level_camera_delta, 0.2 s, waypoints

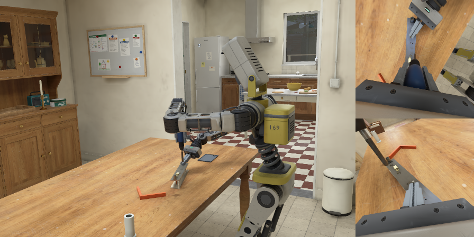R 7 647 1926, -60 53 -60, -71 -1 70, 2. L 0 481 1825, 5 99 11, 94 -1 -34, 36. Base. Camera 1481, -1 19 98, 100 4 0

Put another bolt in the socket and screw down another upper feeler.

R507483487498490501498 L511476501510500495491 B500500500
